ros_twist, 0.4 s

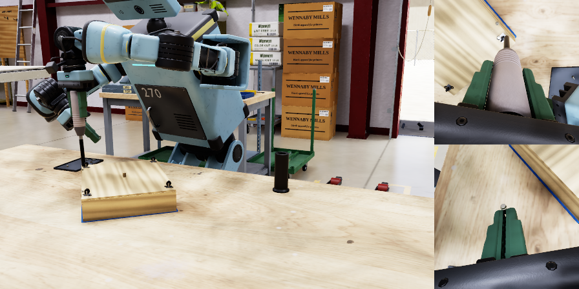R 407 -11 876, -35 61 -72, 87 50 0, 2. L 512 62 978, 1 5 -100, -2 -100 -5, 34. Base. Camera 1254 1145 1168, -77 -60 -22, -61 79 -1

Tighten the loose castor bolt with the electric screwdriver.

right_twist: {linear: {x: 0.000, y: 0.000, z: 0.000}, angular: {x: 0.00, y: 0.00, z: 0.00}}
right_gripper: {position: 0.000}
left_twist: {linear: {x: 0.000, y: 0.000, z: 0.000}, angular: {x: 0.00, y: 0.00, z: 0.00}}
left_gripper: {position: 0.001}
cmd_vel: {linear: {x: 0.000, y: 0.000}, angular: {z: 0.000}}
